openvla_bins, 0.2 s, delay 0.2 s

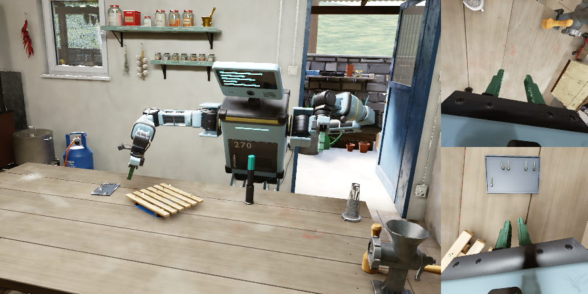R -460 148 1736, -36 88 30, -14 -37 92, 14. L 412 6 1409, -12 98 -16, -21 -18 -96, 44. Base. Camera 691, 3 -96 -26

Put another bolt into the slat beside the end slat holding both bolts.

109 129 134 122 130 155 33 128 128 128 128 128 128 101 128 128 128
